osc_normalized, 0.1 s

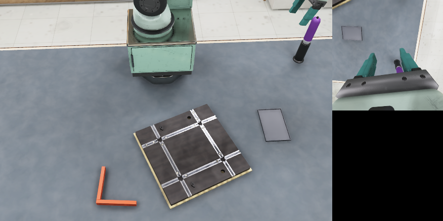R 40 507 295, 7 -30 -95, -97 -23 0, 64. Camera 1001 -31 1071, -58 3 -81, 5 100 0

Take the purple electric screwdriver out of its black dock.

[-0.065, 0.131, -0.012, 0.069, 0.013, -0.048, -0.36]
